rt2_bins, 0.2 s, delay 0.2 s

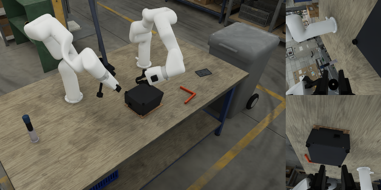R 428 -215 259, 0 53 -85, -98 -16 -10, 26. L 441 -40 235, -63 -66 -41, 44 13 -89, 16. Camera 1377 -847 1172, -57 50 -65, 66 75 1

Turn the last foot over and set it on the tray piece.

0 131 105 128 95 124 148 180 135 138 120 153 89 100 225
